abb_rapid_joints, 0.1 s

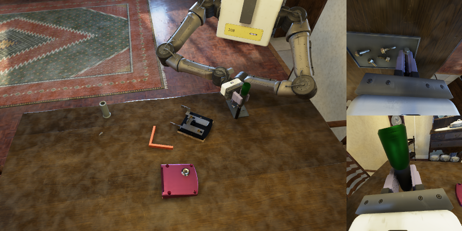R joints 66 23 -83 106 -17 -30 -96, 561 97 329, 64 77 1, 77 -64 0, 29. L joints 66 24 -117 122 51 -73 -135, 281 60 20, 0 -1 -100, -90 -43 0, 5. Torso joints 601. Base. Camera 1345 79 1095, -59 -24 -77, -36 93 -1
T_ROB_R: MoveAbsJ [66.0,23.1,-82.6,105.7,-16.9,-30.3,-96.0], vmax, fine, tool0;
T_ROB_R: g_MoveTo 29.0;
T_ROB_L: MoveAbsJ [66.2,23.7,-116.6,121.5,50.8,-73.5,-135.2], vmax, fine, tool0;
T_ROB_L: g_MoveTo 4.6;
Set_torso [601.0];
Set_base [0.0,0.0,0.0];

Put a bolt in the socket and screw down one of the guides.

T_ROB_R: MoveAbsJ [65.8,23.0,-82.5,105.6,-17.2,-30.1,-96.0], vmax, fine, tool0;
T_ROB_R: g_MoveTo 17.9;
T_ROB_L: MoveAbsJ [67.9,25.8,-115.5,123.9,49.2,-73.1,-134.2], vmax, fine, tool0;
T_ROB_L: g_MoveTo 0.0;
Set_base [-0.1,-0.1,0.0];
